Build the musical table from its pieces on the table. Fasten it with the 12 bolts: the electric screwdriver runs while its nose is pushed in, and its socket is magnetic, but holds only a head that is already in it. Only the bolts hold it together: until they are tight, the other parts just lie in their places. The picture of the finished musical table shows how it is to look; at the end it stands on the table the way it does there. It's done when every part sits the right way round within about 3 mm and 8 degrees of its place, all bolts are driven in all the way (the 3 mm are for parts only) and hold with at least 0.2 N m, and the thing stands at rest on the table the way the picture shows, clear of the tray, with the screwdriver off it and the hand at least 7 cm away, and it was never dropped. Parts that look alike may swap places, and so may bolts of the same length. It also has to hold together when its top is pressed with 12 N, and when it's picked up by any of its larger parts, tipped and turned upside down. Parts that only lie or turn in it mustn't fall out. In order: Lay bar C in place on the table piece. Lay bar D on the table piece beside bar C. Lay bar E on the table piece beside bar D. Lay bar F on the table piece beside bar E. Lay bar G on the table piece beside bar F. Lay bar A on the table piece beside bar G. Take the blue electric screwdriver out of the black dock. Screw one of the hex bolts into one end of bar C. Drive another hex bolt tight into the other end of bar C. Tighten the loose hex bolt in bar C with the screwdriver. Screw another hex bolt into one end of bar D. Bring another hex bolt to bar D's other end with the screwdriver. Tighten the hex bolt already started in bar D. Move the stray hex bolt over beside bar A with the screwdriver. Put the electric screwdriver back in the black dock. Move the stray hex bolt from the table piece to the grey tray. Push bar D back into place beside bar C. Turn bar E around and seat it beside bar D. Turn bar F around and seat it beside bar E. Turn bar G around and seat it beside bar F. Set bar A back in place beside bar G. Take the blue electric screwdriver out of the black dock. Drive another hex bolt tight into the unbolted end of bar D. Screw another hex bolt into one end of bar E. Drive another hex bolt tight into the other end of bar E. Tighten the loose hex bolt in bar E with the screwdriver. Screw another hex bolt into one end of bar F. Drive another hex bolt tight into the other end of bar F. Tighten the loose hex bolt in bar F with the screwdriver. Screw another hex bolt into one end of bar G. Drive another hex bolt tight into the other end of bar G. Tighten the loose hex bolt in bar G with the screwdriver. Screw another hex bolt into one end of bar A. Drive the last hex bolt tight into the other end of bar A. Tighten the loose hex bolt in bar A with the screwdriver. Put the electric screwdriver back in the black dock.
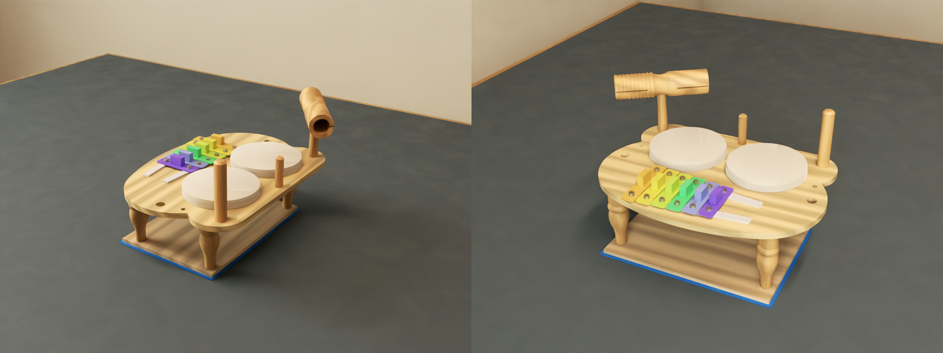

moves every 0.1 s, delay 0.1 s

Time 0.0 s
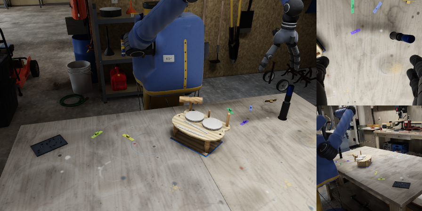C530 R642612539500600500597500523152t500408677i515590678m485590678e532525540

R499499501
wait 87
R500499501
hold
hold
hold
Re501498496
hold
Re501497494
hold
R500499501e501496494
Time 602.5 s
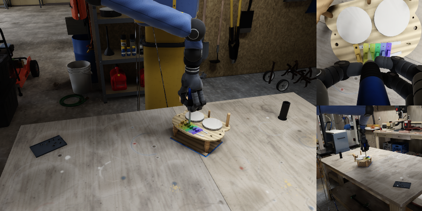C530 R535651507501600498554498416015t500480658i515518660m485515659e437527533

R496499497
R497499497
R498498498
R500498499
R503497499e505497499
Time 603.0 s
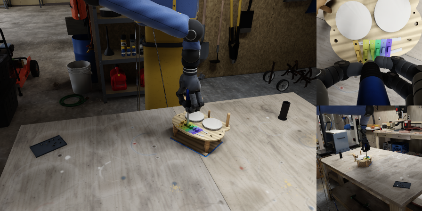C530 R533651505501600498554498416015t500479658i515518660m485515659e435527533

R504498499
R505498499
R505498499
R504497498
R504498498
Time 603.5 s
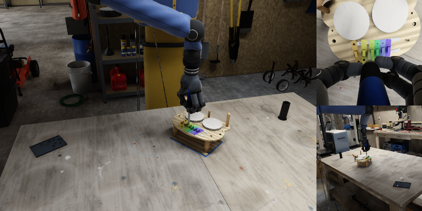C530 R534651504501600498554498416015t500479658i515518660m485515659e437526533

R505498499
R505498499
R505498498
R504499498
R503499499
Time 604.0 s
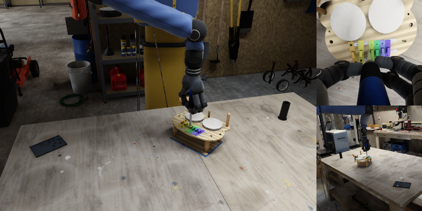C530 R536651503501600498554498416015t500479658i515518660m485515659e440526533

R502498500
R502498500
R501498501
R500497502
R499495503
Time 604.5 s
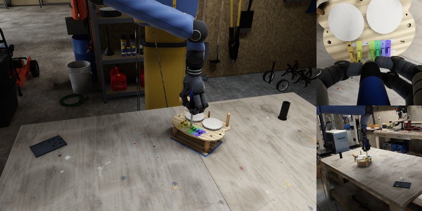C530 R537651502501600498554498416015t500479658i515518660m485515659e440526533

R498492503
R499489502
R500486501
R499486500
R497487499
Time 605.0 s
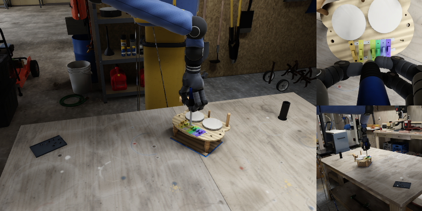C530 R536647503501600498554498416015t500479658i515518660m485515659e438524532

R498491499
hold
hold
hold
hold
hold
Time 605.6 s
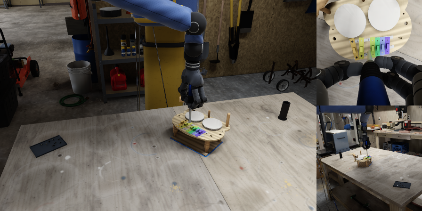C530 R535644502501600498554498416015t500480658i515518660m485515659e437522532

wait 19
Ri500484492
hold
hold
hold
hold
hold
hold
hold
hold
hold
R501497501
R501490501
R501482502e501487498
R501473502e503470497
R501467501e503464498
R502462500e503464499
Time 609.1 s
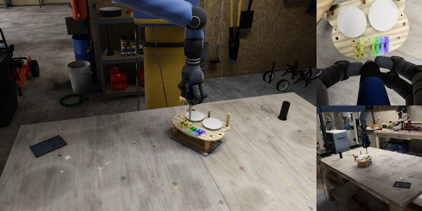C530 R535636502501600497554497416015t500480658i515518660m485515660e437511532

R502462500e504460500
R501467501e503465501
R500471501
R500476501
R500479500
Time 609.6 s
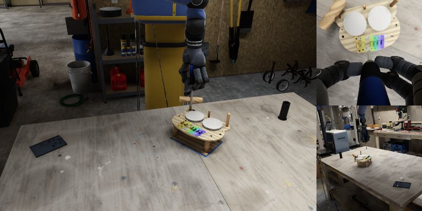C530 R535620502501600497554497416015t500480658i515518660m485515660e437496532

R500490502
R501495501
hold
hold
hold
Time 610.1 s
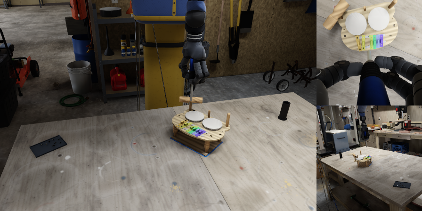C530 R535615502501600498554498416015t500480658i515518660m485515660e436493532

hold
B501505503
B503515509
B505526515
B506538521
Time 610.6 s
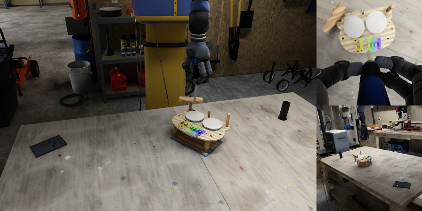C530 R541615501501600498555497417015t500480658i515518660m485515660e441493530

B508548527
B509555532
B509560535
B510562536
B510561536
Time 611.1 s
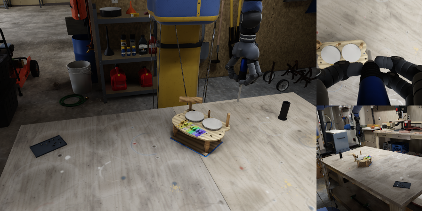C530 R593616501501600498564498423015t500480658i515518660m485515660e486493519

B509558534
B508553531
B508546527
Rt500517490 B506537522
B504524514
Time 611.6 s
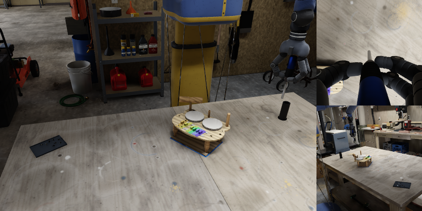C530 R645615508501600498573498432015t500480658i515518660m485515660e541493512

B502512507
hold
hold
R500498501
hold
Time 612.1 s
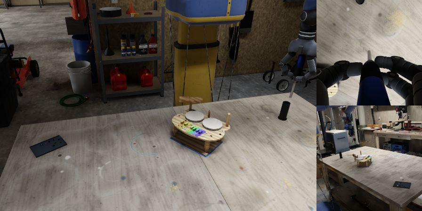C530 R649615509501600498574498433015t500480658i515518660m485515660e546493512

hold
hold
hold
hold
hold
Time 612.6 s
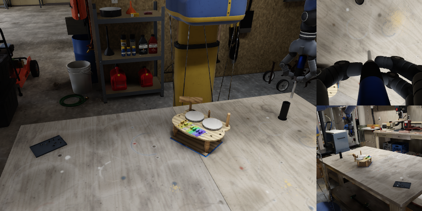C530 R650615509501600498574498433015t500480658i515518660m485515660e547493512

hold
hold
hold
R502494503e503495501
R504486507e506481503
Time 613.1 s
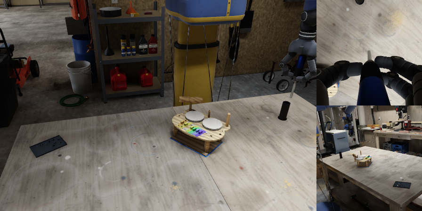C530 R650615509501600498574498433015t500480658i515518660m485515660e547493512

R508486515500499500500e511479504
R512497527500498500500
R516511536500497500500
R519521538500495500500e525516504
R520526539500494500500
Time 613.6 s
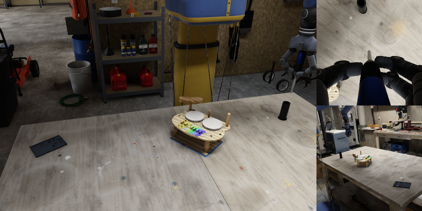C530 R656615521502600498576497436015t500480658i515518660m485515660e553489513

R519527539500494500500
R520527540500494500500e529521507
R520526542500494500500
R519525540500495500500e526527508
R516522534499496500500
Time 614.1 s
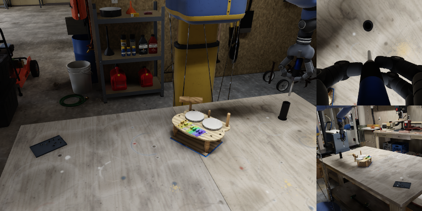C530 R667633545501600498584498445015t500480658i515518660m485515660e572502518

R512518525
R508513514500499499500
R503511508
R501504504
hold
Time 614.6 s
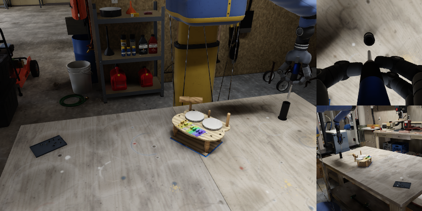C530 R671640552501600498585498447015t500480658i515518660m485515660e578509520

hold
hold
hold
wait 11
R503503506
R506508511
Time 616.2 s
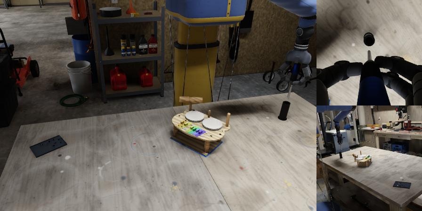C530 R671640552502600498585498447015t500480658i515518660m485515660e578509520

R508515514
R509520514
R507525511
R504529507
R501532504
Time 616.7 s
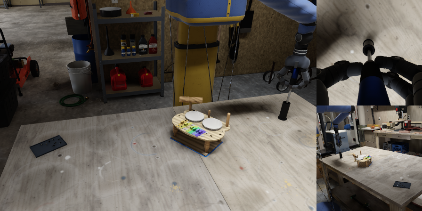C530 R675650558501600498585498447015t500480658i515518660m485515660e583517523

R501531503e505521506
R500527501
R500523500
R499517500m500489494
R498511501
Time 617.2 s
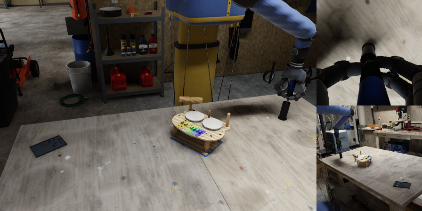C530 R675667558501600498585498447015t500480658i515518660m485515659e586529526

R499504501
hold
R500498501
hold
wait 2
R500500501
